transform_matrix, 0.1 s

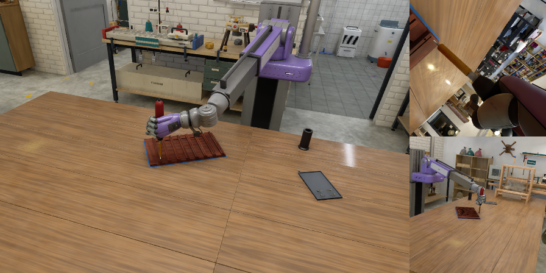R 803 -385 156, -27 -96 -9, 95 -25 -19, 0, tips 36 64 103, 19 32 73, 5 29 74, -8 26 68, -20 28 66. Base. Camera 1623 38 663, -83 -20 -52, -27 96 5
matrix: -0.163 0.948 -0.272 0.803 0.142 -0.251 -0.958 -0.385 -0.976 -0.195 -0.093 0.156; gripper: 0.000; thumb: 0.036 0.064 0.103; index: 0.019 0.032 0.073; middle: 0.005 0.029 0.074; ring: -0.008 0.026 0.068; little: -0.020 0.028 0.066
base: 0.000 0.000 0.000

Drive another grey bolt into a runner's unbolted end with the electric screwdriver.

matrix: -0.162 0.949 -0.272 0.803 0.148 -0.249 -0.957 -0.384 -0.976 -0.195 -0.100 0.153; thumb: 0.034 0.066 0.102; index: 0.020 0.031 0.070; ring: -0.008 0.026 0.067; little: -0.018 0.030 0.053
